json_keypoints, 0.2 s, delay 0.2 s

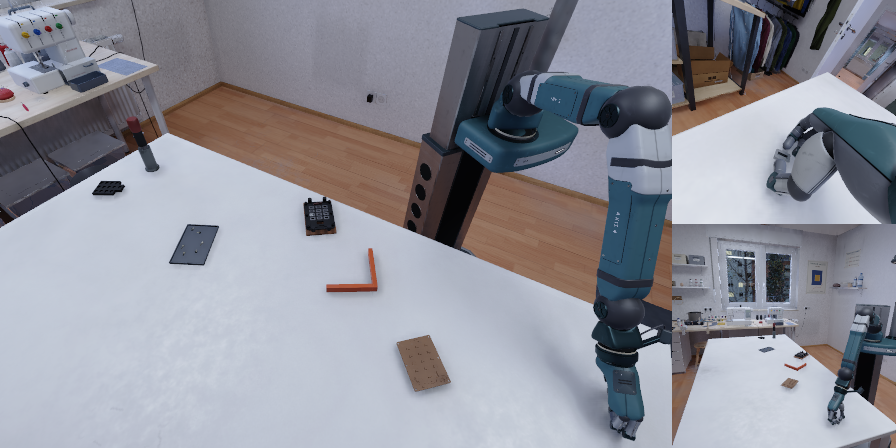R 697 -218 1, 18 21 -96, 75 -66 0, 10, tips 17 29 106, 18 64 108, 7 43 74. Base. Camera 660 -846 780, -63 31 -71, 43 90 2
{"arm": {"points": [675.4, -242.7, 116.2, 686.0, -208.3, 0.8, 708.3, -227.9, 0.8], "thumb": [17.3, 29.0, 106.2], "index": [17.6, 64.4, 108.0], "middle": [6.6, 43.0, 74.2]}, "base": [0.0, 0.0, 0.000]}

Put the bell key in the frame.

{"arm": {"points": [675.2, -242.9, 116.5, 688.8, -210.9, 1.1, 705.4, -225.5, 1.1], "thumb": [17.3, 34.0, 106.2], "index": [17.6, 59.4, 108.0], "middle": [6.6, 43.5, 74.2]}}
